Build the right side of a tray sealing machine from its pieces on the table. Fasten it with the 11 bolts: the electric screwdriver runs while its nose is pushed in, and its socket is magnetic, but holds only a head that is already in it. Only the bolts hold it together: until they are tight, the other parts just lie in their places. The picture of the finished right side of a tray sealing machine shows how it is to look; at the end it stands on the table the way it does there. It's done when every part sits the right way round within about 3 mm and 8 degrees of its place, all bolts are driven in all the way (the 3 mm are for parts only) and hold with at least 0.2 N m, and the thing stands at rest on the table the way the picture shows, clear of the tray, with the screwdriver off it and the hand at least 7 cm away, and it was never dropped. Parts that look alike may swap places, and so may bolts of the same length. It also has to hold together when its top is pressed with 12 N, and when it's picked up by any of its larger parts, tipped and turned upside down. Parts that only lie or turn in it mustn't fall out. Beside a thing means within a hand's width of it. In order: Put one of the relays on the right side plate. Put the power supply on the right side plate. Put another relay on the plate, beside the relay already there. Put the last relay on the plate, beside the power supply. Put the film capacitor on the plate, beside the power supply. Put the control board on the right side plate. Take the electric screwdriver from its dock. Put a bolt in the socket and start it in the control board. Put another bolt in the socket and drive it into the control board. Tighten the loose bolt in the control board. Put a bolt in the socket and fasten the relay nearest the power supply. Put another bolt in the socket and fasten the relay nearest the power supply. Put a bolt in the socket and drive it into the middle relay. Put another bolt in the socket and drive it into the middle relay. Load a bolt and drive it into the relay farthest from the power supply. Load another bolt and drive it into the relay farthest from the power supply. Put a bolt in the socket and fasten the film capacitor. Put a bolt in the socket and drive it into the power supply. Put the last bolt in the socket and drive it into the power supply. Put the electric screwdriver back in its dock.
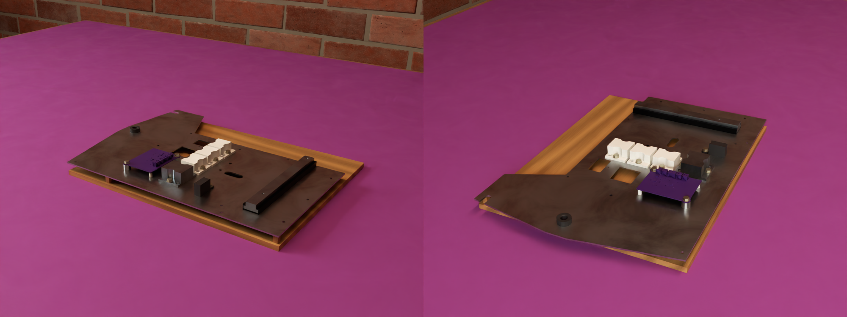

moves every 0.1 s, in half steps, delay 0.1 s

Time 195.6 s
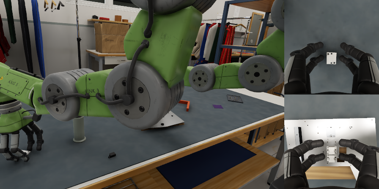C518 R521583472528595512537501407031t518477631i518523631m482524630r482476631e554531406 L405596376520598498485501401038t518527647i518473647m482473647r482528646e461530340

Lt500495500i500506500m500505500r500496500
Lt500495500i500506500m500505500r500496500
Lt500495500i500506500m500505500r500496500
Lt500495500i500506500m500506500r500496500
Lt500495500i500506500m500506500r500496500
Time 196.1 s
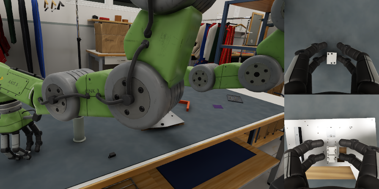C518 R521583472528595512537501407031t518477631i518523631m482524630r482476631e554531406 L405596376520598498485501401020t518518647i518483647m482480647r482521646e461530340

Lt500495500i500506500m500506500r500496500
Lt500495500i500506500m500501500r500501500
Lt500495500i500506500m500500499r500501500
Lt500495500i500506500
Lt500495500i500506500
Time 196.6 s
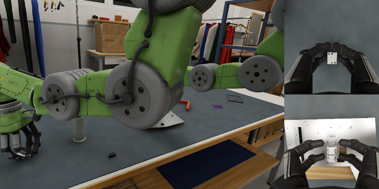C518 R521583472528595512537501407031t518477631i518523631m482524630r482476631e554531406 L405596376520598498485501401003t518510647i518491647m482482647r482521647e461530340

Lt500495500
Lt500498499i500504498m500505499r500496499
Lt500494496i500511494m500511496r500489497
Lt500490494i500517490m500518493r500482494
Lt500488493i500519489m500520491r500480492
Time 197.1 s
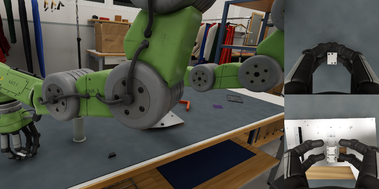C518 R521583472528595512537501407031t518477631i518523631m482524630r482476631e554531406 L405596376520598498485501401000t518507646i518495646m482484646r482520646e461530340

Lt500488494m500519492
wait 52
R502494500500498502500t500501500i500499500m500499501r500501500 L502494500
R504486500498496506500 L502488500
R506474502495490514500m500499500 L502478500
R508458506491484524500 L502466498
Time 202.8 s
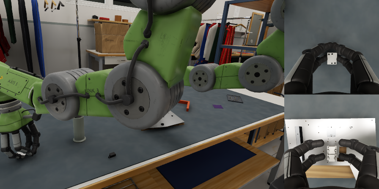C518 R521582472526596512538502408030t518477631i518523631m482523631r482477631e555531406 L405595376520598498485501401000t518506646i518496646m482484646r482519646e461530340

R510440510490476534500 L504454506500500498500
R513428511490472540500 L509446518502496496500
R513422513490470544500 L514442535504492492500
R513420513492468546500 L520440553505486488500
R511418514494468548500 L525440567505484484500
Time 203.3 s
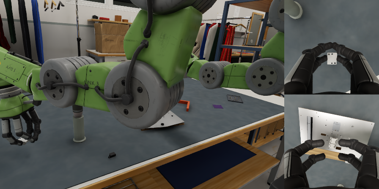C518 R522566474492599506556510418029t518478631i518522631m482523631r482477631e564528408 L406583380523597500488503401000t518506646i518496646m482484646r482519646e460522342

R511418514498468548500 L525440575507482480500e474458535
R509418512500470548500 L525442577509480480500e474470535
R506416510502472550500 L525444577507482480500e476470535
R508416508504472550500 L525446577507482480500e476472539
R508420508506474548500 L526448581507482480500e474474539
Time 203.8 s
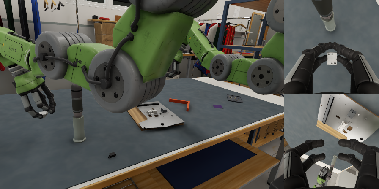C518 R523541478445584496568541439029t518478631i518522631m482523630r482477631e577521414 L414566404540591512508510401000t518506645i518496646m482484646r482519646e452509353

R502428504506478544500 L526446583507482478500e476472541
R492448498506482536500 L528444581505482478500e478472541
R482470491505488526500e504506504 L527446577505482478500
R473490483503494516500 L527446575505482478500e484472537
R473502481e492512490 L527444573505482478500
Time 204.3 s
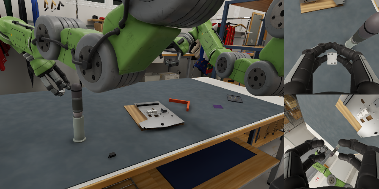C518 R520526477423563488560565453029t518478631i518522631m482523630r482477631e580522416 L421551427555580524526510404000t518506646i518496646m482484646r482519646e447501364

R481508487 L531446569505482476500e490478534
R490502492 L539442564505482476500e497486528
Re498500498 L553452556503482472500e507504520
L564450551503482470500e517514513
L574456543502480466500
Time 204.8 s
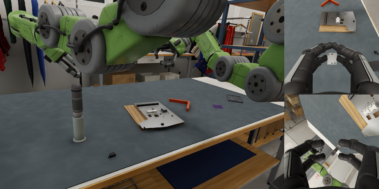C518 R516528475422561488559566453029t518478631i518522631m482523630r482477631e579523415 L430538444566567534542505409000t518506646i518496646m482484646r482519646e446497370

L580460539502480464500
L582460536500482462500e534532498
L584462536500486462500
L582466536500486462500
L582466536500486460500
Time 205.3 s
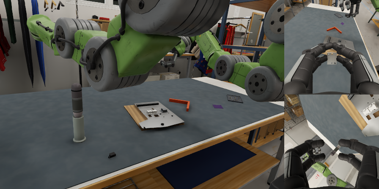C518 R516528475422561488559566453029t518478631i518522631m482523630r482477631e579523415 L452526456577543547556489418000t518506645i518496646m482484646r482519646e455504370

L582466536500488460500
L582464536500490460500
L578464537498492460500
L576464537498492460500
L580464537498494460500
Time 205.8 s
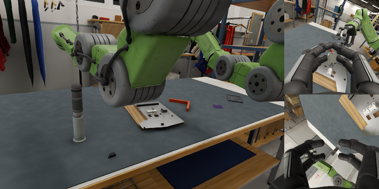C518 R516528475422561488559566453029t518478631i518522631m482523630r482477631e579523415 L474516468582514555557467424000t518506646i518496646m482484646r482519646e466512370

L577476529500496458500
L571494515500496456500
L564522497498498452500
L559548481500500446500
L553566470500502448500
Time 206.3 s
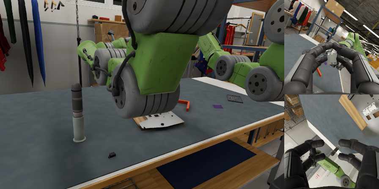C518 R516528475422561488559566453029t518478631i518522631m482523630r482477631e579523415 L494511475579482559542446427000t518506646i518496646m482484646r482519646e478522369

L543570466500504452500
L531558471502504462500
L519538479503504476500
L511520485501504486500
hold
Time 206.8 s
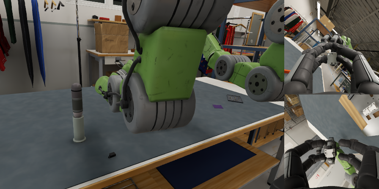C518 R516528475422561488559566453029t518478631i518522631m482523630r482477631e579523415 L504526468568454556516434426000t518506645i518496646m482484646r482519646e487536362

hold
hold
hold
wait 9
R498500494500500502500
R492502492
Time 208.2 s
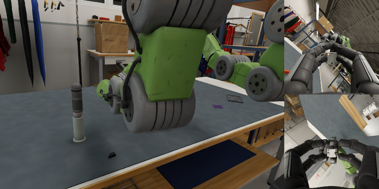C518 R516528475422561488559566453029t518478631i518522631m482523630r482477631e579523415 L504527467568452556514434426000t518506646i518496646m482484646r482519646e487537362

R488504491
R485506489500502502500
R483508487
R483508485498500502500
R485506487498500502500
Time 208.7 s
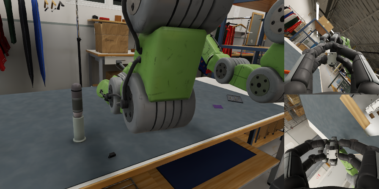C518 R513530473421560489557566452029t518478631i518522631m482523630r482477631e578526413 L504527467568452556514434426000t518506645i518496646m482484646r482519646e487537362

R487506489
R492504490
R496500494
R498498496
Rt500502500i500498500m500498500r500503500
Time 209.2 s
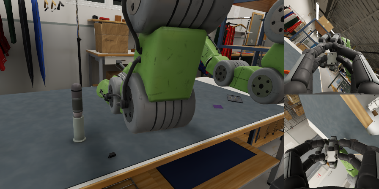C518 R510531471420559488557567451029t518478631i518522631m482523630r482477631e578527411 L504527467568452556514434426000t518506646i518496646m482484646r482519646e487537362

Rt500504500i500495500m500495500r500505500
Rt500504500i500495500r500505500
Rt500504500i500495500m500495500r500505500
Ri500495500m500495500r500505500
Rt500503500i500495500m500495500r500505500
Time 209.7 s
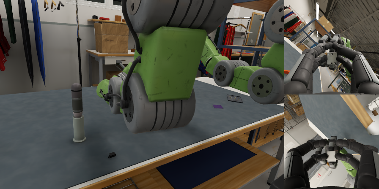C518 R510531471420559488557567451018t518483631i518517631m482517630r482483631e577527411 L504527467568452556514434426000t518506646i518496646m482484646r482519646e487537362

Rt500503500i500495500m500495500r500505500
Rt500504500i500495500m500499500r500501500
Rt500504500i500495500m500500499r500500499
Rt500504500i500495500
Rt500504500i500495500
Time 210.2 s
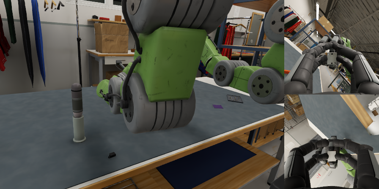C518 R510531471420559488557567451005t518488631i518509631m482515631r482485631e577527411 L504527467568452556514434426000t518506646i518496646m482484646r482519646e487537362

Rt500504500i500496500
Rt500504499
Rt500504499
Rt500500499i500498499m500499500r500502499
Rt500501498i500495497m500496499r500505498
Rt500503497i500492495m500493497r500508496
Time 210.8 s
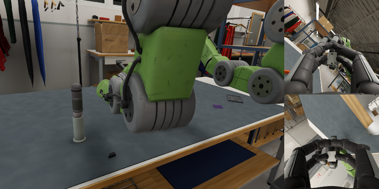C518 R510531471420559488557567451000t518492631i518506631m482515630r482485631e577527411 L504527467568452556514434426000t518506646i518496646m482484646r482519646e487537362

Rt500505496i500491494m500492495r500509495
Rt500505497i500492495
hold
Rm500492496
hold
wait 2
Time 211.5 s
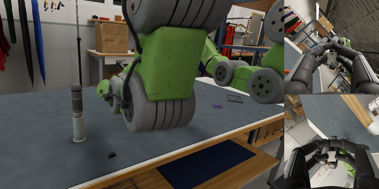C518 R510531471420559488557567451000t518492630i518504630m482515630r482485631e577527411 L504527467568452556514434426000t518507645i518496646m482484646r482519646e487537362

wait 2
Lt500489494i500517490r500482493
Lt500498498i500506495m500510496r500490496
Lt500514501i500486500m500495500r500503500
Lt500523501i500474501m500486500r500511500
Lt500521501i500475502m500485501r500512501
hold
Lm500496500r500504500
Lm500499500r500501500
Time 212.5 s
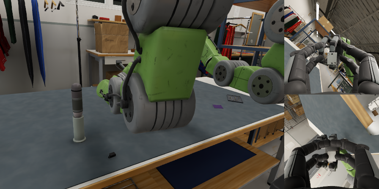C518 R510531471420559488557567451000t518492630i518504630m482515630r482485631e577527411 L504527467568452556514434426042t518530646i518471647m482470647r482530647e487537362

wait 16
L500500496
L496502494
L488504491
L479508483
R500500498500502500500 L473508481500498504500
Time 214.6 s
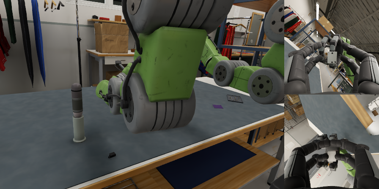C518 R510531471420559488557567451000t518492630i518504630m482515630r482485631e577527411 L503527467568452556514434426045t518531646i518469647m482469647r482531646e487537362

R502506498500504494500 L475500489503496512500
R506514498497506486500 L486484501505492524500
R510526498495510476500 L505462520506488540500
R514538499494514466500 L519450533508486552500
R516548501494518456500 L517452533511486564500
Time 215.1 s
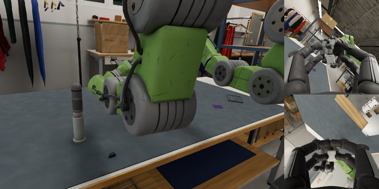C518 R511535471426567491560560447000t518492630i518504630m482515630r482485631e577527411 L499525467572463559530440426045t518531646i518469647m482469647r482531646e485536360

R518552503496522452500 L505466522513488569500
R518554503498526450500 L484490503513492571500
R518556501500528450500 L465514484513498573500
R518556499502528450500 L451532472513504575500
R520554499504528452500 L444542466513510575500
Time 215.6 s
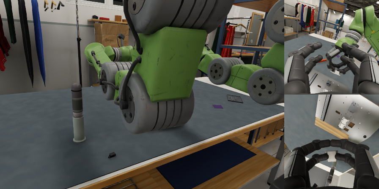C518 R517551473460592500566529431000t518492630i518504630m482515630r482485631e570525409 L498522471577505563563481425045t518531646i518469647m482469647r482531647e482527362

R520554499506528452500 L442544467513516573500
R518552499508528452500 L443544469511520572500
R516550499510528454500 L444542466509524572500
R516550497512528453500 L444542462507530572500
R514550497514526457500 L444542462503534570500
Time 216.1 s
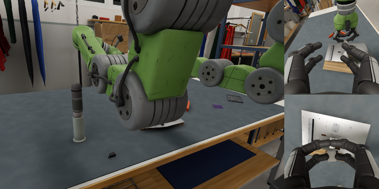C518 R523566474505599510553506416000t518492630i518504630m482515630r482486630e561527407 L482535462568549555546530417045t518531646i518469647m482469647r482531647e477523363

R512552497514524461500 L444542464501538566500
R510556498513518469500r500508496 L446544466499542562500
R508554498509512482500 L449544468497546560500
R506550498506506492500 L450546466493550558500
R504540498 L450548464488552557500
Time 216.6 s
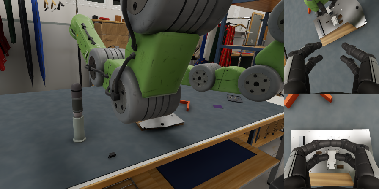C518 R527580474538591516537501407000t518492630i518504630m482514630r482486630e554531406 L465548452543583535489543410046t518531646i518469647m482469647r482531647e475520366

R502526498 L448548466484554553500
R500514498 L451548468482554549500
R500506498 L455544472480550541500
L463538478481540533500
L477524485487528523500
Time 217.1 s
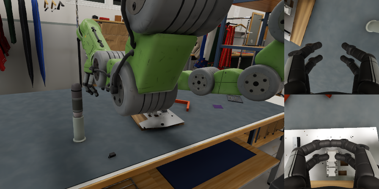C518 R527587474539591517536502407000t518492630i518504630m482514630r482486630e554534406 L449562442511599507433512427046t518531646i518469647m482469647r482531647e476522372

L490514490493516512500
L498506494496506504500
L502500498498502502500
hold
hold
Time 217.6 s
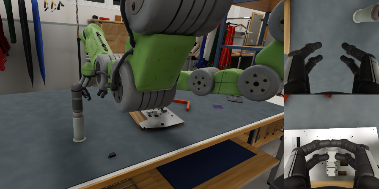C518 R527587474539591517536502407000t518492630i518504630m482514630r482486630e554535406 L445565440500600499422500437046t518531646i518469647m482469647r482531647e477524373

hold
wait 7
R502500500498502502500
R504506500496502504500
R504514500496502504500
R504518500498502504500
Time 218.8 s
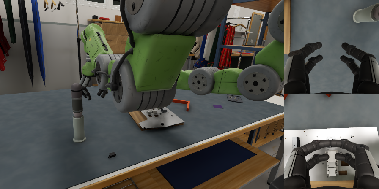C518 R527588474538591515535501406000t518492630i518504630m482514630r482486630e554534407 L445565440500600499422499437046t518531646i518469647m482469647r482531647e477524373

R502518500498502504500
R502518498
R502514498
R502508500
R500504500
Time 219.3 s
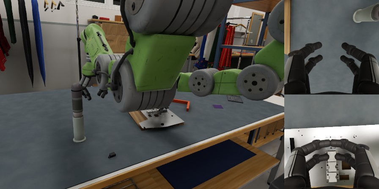C518 R527593474536592513534500406000t518492630i518504630m482514630r482486630e555536407 L445565440500600499422499437046t518531646i518469647m482469647r482531647e477524373

hold
hold
hold
hold
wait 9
R502504498496500500500
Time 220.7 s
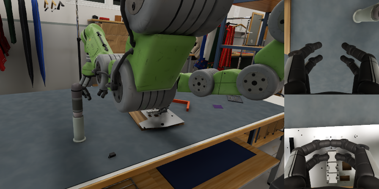C518 R527594474536593513534500406000t518492630i518504630m482515630r482487630e555536407 L445565440500600499422499437046t518531646i518469647m482469647r482531647e477524373

R502504498494498500500
hold
R502504498
Rm500492497
hold
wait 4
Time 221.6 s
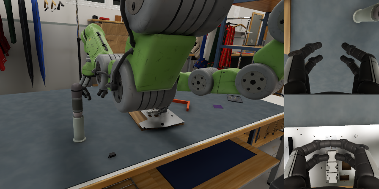C518 R527594474535593511535498406000t518493629i518502629m482514630r482487629e554535408 L445565440500600499422499437046t518531646i518469647m482469647r482531647e477524373

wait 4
Rt500503498i500495497
Rt500498500i500502499m500496498r500503499
Rt500492501i500511501m500502500r500498501
Rt500490501i500515501m500504500r500496501
Rt500492501i500512502m500504501r500496501
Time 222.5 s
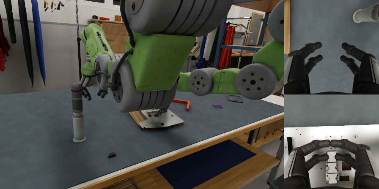C518 R527594474535593511535498406000t518490630i518506629m482514630r482485630e554535408 L445565440500600499422499437046t518531646i518469647m482469647r482531647e477524373

Rm500505502
Rr500496501
Rm500504502r500497501
Rm500504502
Rm500505503r500498502
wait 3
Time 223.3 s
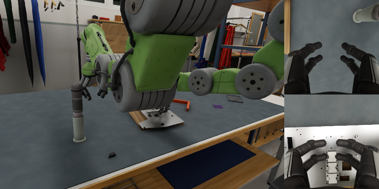C518 R527594474535593511535498406020t518482631i518518631m482517630r482482631e554535408 L445565440500600499422499437046t518531646i518469647m482469647r482531647e477524373

hold
Rm500505502
Rm500505503
hold
Rm500505503
hold
Rr500499501
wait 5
Rm500505503
hold
hold
hold
Rm500506502
hold
Rr500500501
hold
hold
R502502498500500498500r500499500
hold
Rm500504503r500499500
hold
